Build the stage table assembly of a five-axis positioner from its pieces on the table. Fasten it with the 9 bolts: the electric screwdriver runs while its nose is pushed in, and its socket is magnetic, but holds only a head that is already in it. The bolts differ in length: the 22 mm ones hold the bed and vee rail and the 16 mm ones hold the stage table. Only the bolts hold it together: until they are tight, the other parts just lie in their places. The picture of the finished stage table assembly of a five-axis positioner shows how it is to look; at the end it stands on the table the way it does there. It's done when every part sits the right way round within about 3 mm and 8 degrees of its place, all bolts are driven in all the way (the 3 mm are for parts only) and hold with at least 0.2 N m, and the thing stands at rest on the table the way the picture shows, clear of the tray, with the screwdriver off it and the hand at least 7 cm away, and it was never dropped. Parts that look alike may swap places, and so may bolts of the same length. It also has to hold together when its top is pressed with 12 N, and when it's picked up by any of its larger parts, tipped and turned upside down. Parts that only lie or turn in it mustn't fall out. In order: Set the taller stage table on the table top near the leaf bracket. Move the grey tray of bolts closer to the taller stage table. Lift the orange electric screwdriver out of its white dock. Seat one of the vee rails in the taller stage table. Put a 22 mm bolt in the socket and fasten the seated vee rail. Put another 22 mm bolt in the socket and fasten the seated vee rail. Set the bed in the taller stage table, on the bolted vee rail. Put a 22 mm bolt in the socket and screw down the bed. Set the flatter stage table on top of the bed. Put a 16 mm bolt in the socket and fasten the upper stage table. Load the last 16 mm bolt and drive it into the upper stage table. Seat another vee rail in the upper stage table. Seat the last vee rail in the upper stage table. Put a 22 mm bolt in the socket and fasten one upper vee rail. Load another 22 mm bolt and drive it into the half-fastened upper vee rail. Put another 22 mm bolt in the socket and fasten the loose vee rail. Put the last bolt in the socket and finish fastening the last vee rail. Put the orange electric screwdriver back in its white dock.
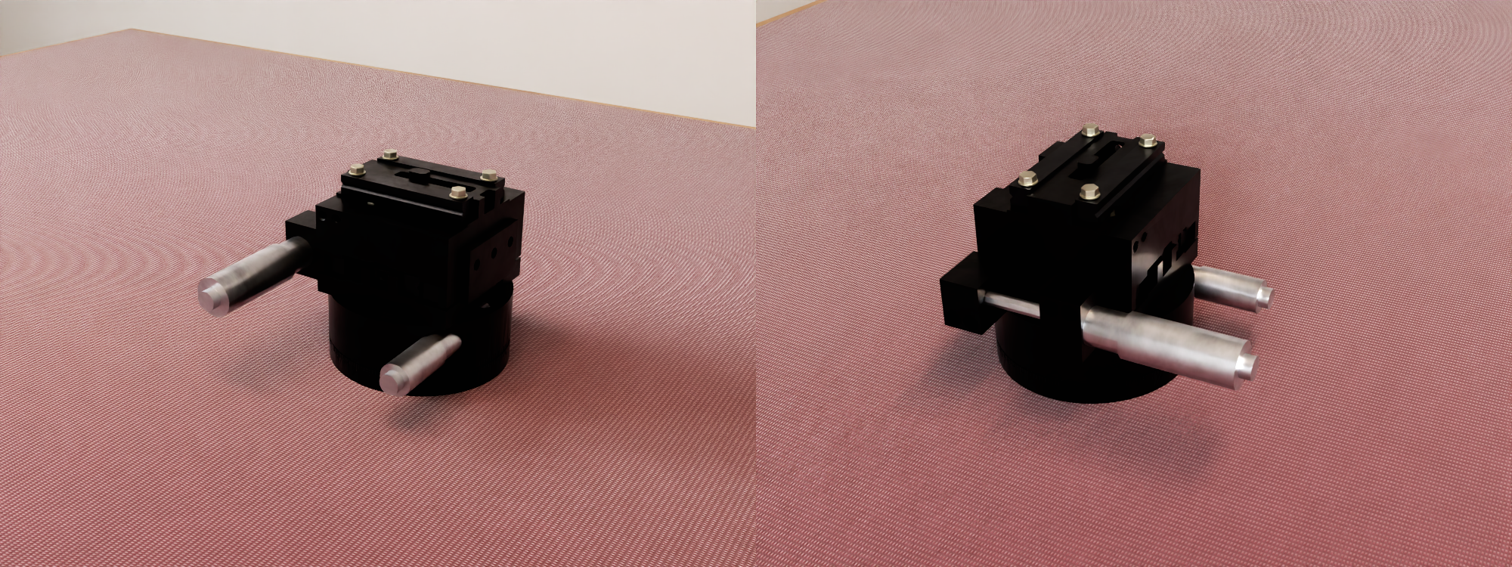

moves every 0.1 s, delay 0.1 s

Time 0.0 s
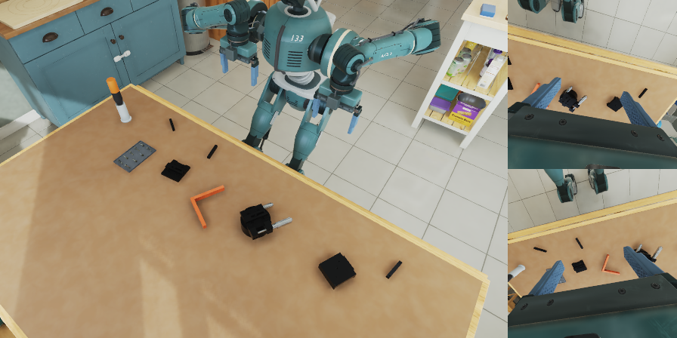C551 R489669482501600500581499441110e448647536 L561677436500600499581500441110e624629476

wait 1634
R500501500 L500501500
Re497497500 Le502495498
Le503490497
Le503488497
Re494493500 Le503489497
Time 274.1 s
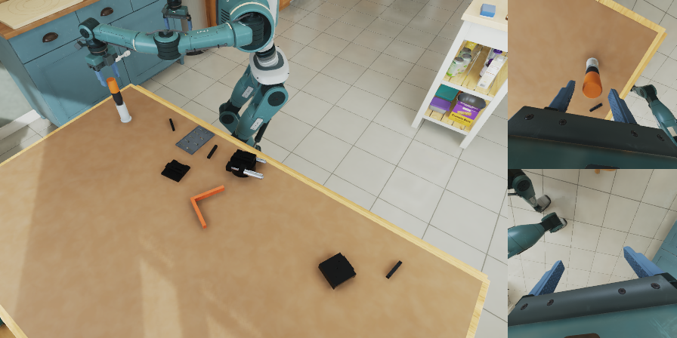C551 R404724658499600500402499519110e442664723 L354710533501600500547500588062e426658512

L500520499
L500520500
L500521500
L500519500
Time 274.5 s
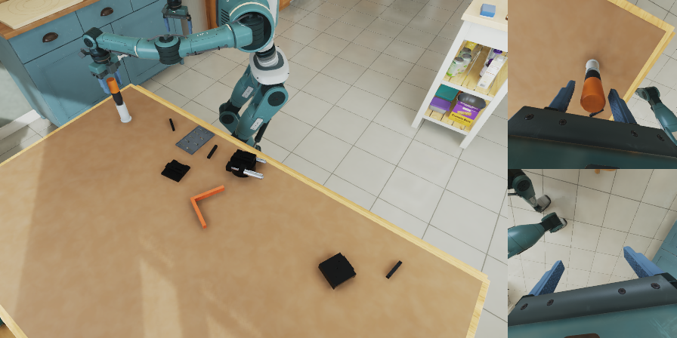C551 R404724658499600500402499519110e442664723 L354718532501600500547500588062e427661512

L500516500
L500513501
L500509501
L500506501
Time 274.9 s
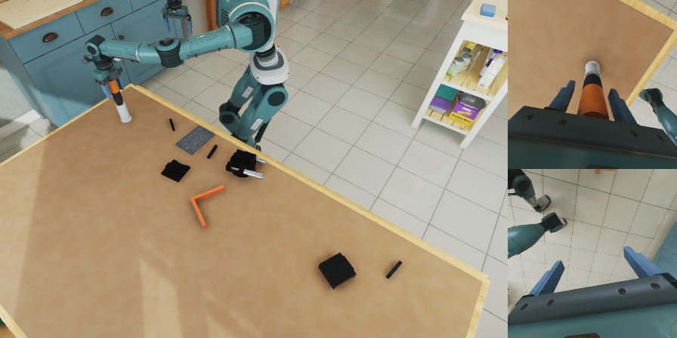C551 R404724658499600500402499519110e442664723 L354725533501600500547500588062e427665512

L499504500
hold
hold
L500500500500500500460
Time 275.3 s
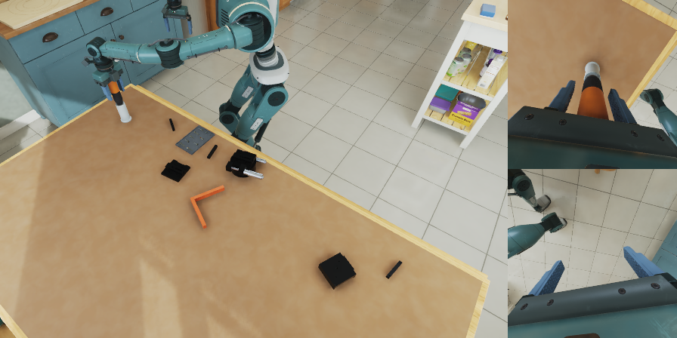C551 R404724658499600500402499519110e442664723 L354726533501600500547500588062e426666513

L500500500500500500460
L500500500500500500460
L500500500500500500460
L500500500500500500460
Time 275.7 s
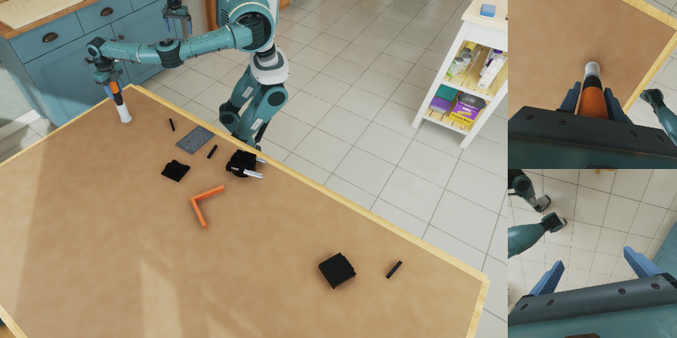C551 R404724658499600500402499519110e442664723 L354726533501600500547500588037e426666513

L500500500500500500490
L500500500500500500490
L500500500500500500490
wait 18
L500496499
L500487499
L500476499
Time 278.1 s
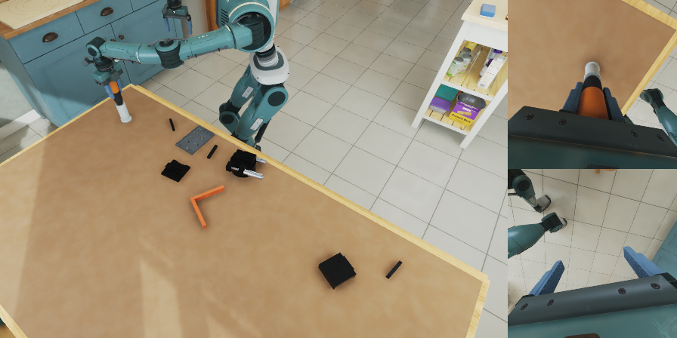C551 R404724658499600500402499519110e442664723 L354726532502600500548500588036e426666513

L500470501
L499469501
L499470500
L500471500
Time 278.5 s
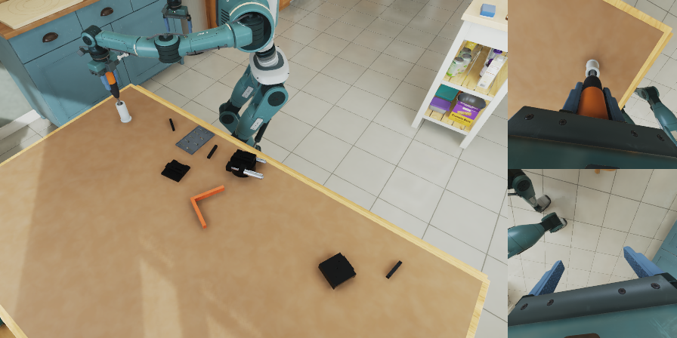C551 R404724658499600500402499519110e442664723 L354713532501600500547500588036e426660512

L501471500
L503471500
L508470498500502500500
L519474496500504500500
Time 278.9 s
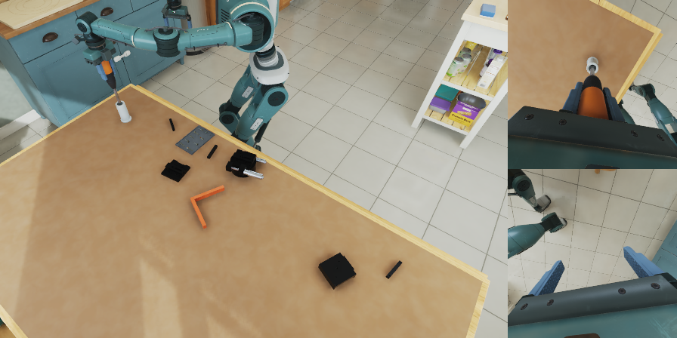C551 R404724658499600500402499519110e442664723 L355701532501600500548500588036e426654512

L535483493500508500500
L547491490500510500500
L551494488501511500500
L552494487501512499500
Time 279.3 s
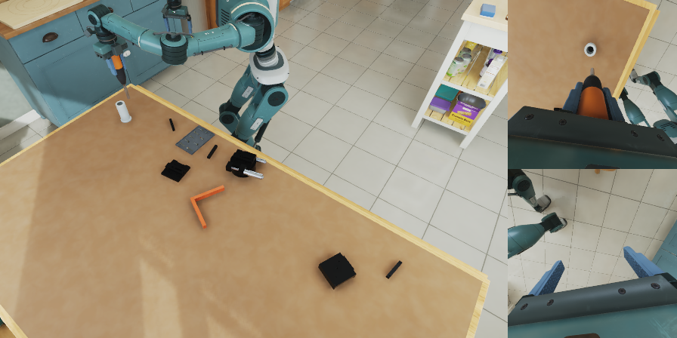C551 R404724658499600500402499519110e442664723 L371695529500600499558501581036e435652497

L552495487500512499500
L552496488500512499500
L552495488500512499500
L552495488500512499500
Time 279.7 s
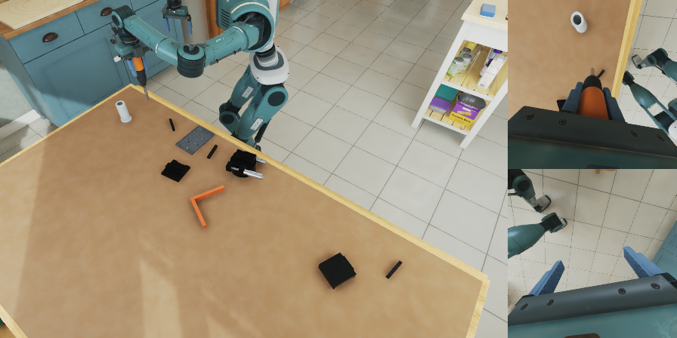C551 R404724658499600500402499519110e442664723 L393693524500600499572500569036e451653481

L552495488500511499500
L550495489500511499500
L543496490500510499500
L535496492501508499500
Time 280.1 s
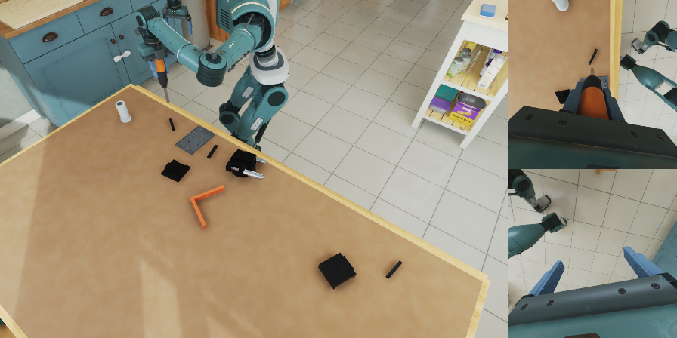C551 R404724658499600500402499519110e442664723 L415691519500600499582501557036e468654471

L525497494501506499500
L516498496500504499500
L510499498
L506499499500501500500
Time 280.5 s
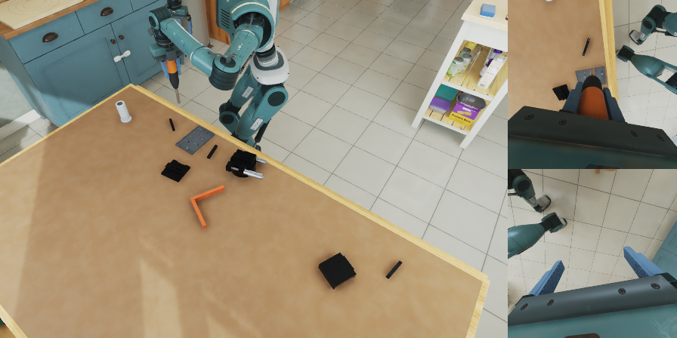C551 R404724658499600500402499519110e442664723 L425690516501600499587500550036e478654467

L504498499500501500500
L503498499500501500500
hold
hold
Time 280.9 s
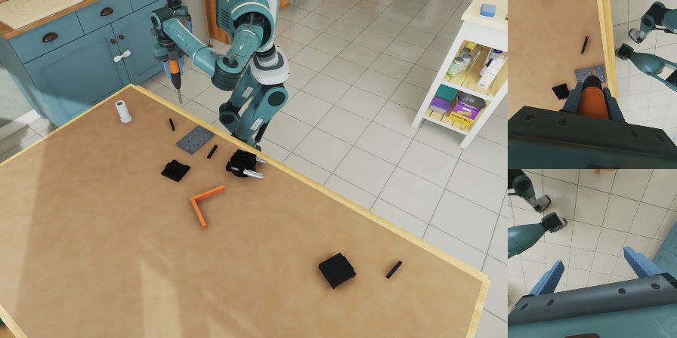C551 R404724658499600500402499519110e442664723 L426690516501600499587500549036e480655467

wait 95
R495500499500502500500
R483501495498506501500
R470503490497510502495
R460503486497514503500
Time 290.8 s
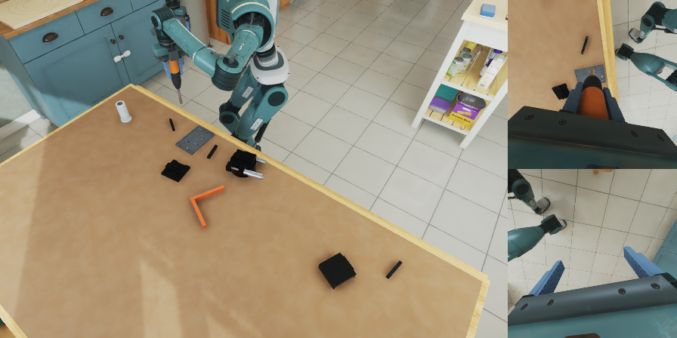C551 R399724657498600498403499525110e438665721 L426690516501600499587500549036e480655467

R454503484496516503494
R451503484496517503500
R450503484496518504497
R451502483495518504500
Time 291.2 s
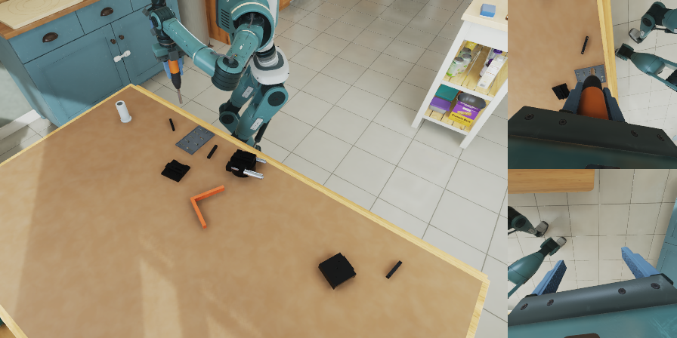C551 R381725651494600494410497544103e429667714 L426690516501600499587500549036e480655467

R451502484495517504497e477502475
R451503484496517504500
R452504483496517504497
R453505483496517504500
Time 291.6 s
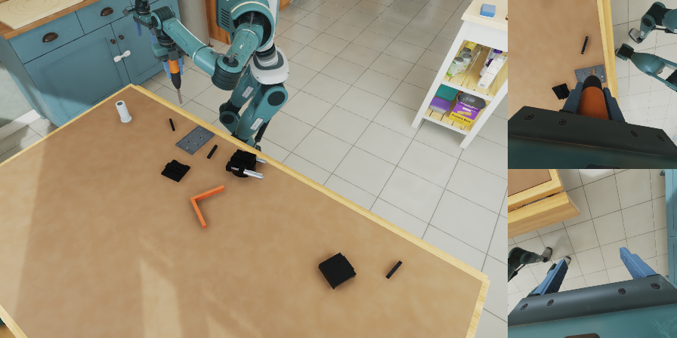C551 R360726643487599490425497567097e419668703 L426690516501600499587500549036e480654467

R456504485496517504500
R462502488497514504500
R469500490497511503497
R478500493498508502500
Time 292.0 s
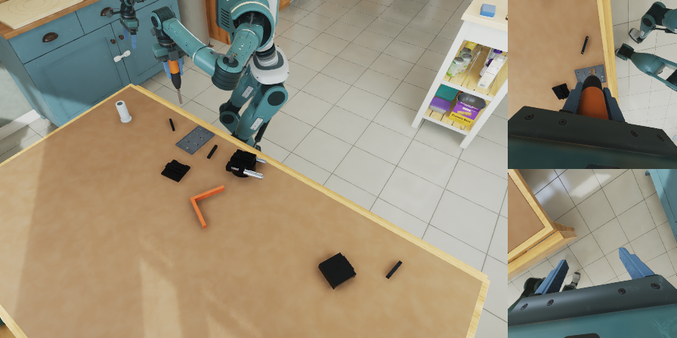C551 R339728636480597488445499584091e410671686 L426690516501600499587500549036e480654467

R485500496499505502500
R490500497499504502500
R494500498
R496500499
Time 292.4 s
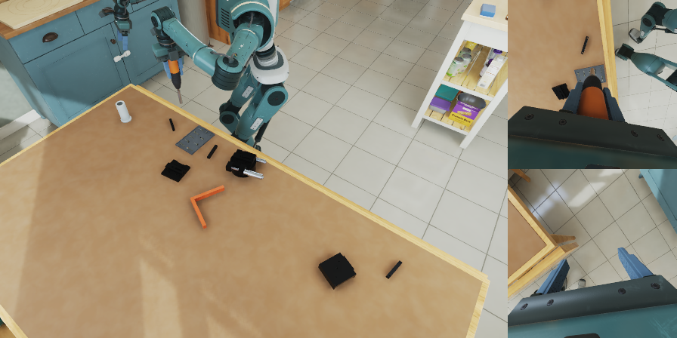C551 R333728634477597488452499588091e408671683 L426690516501600499587500549036e480654467

R497499499500501500500
hold
hold
hold
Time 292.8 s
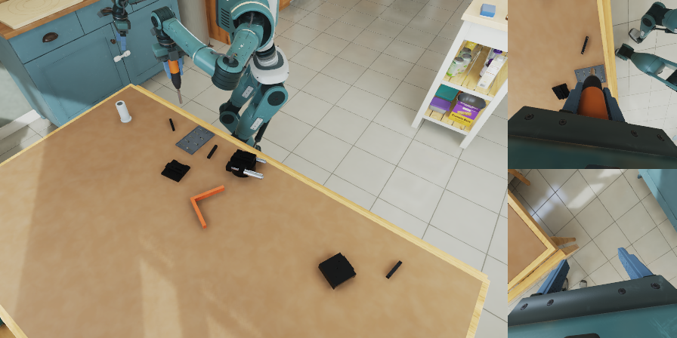C551 R332728633477597488453499588091e408671681 L426690516501600499587500549036e480654467

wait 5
B498503507
B494508521
B489515538
B484521552
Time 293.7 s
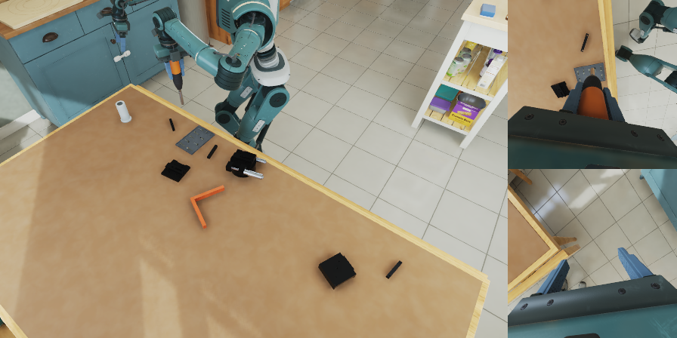C551 R332728628477597487451500587091e407671678 L429690513501600499586500551036e485654465

R501499499 L501499499 B481524562
B480525566
B480525565
B481523559
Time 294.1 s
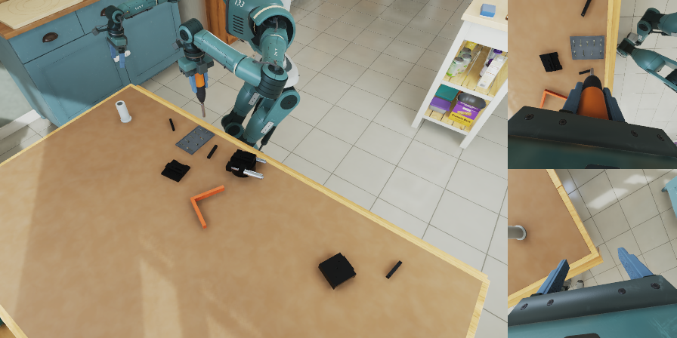C551 R340728589480597484436499577091e404671651 L456690493501600499575500566036e519654456

B485519549
B490514535
B495507518
B498504510
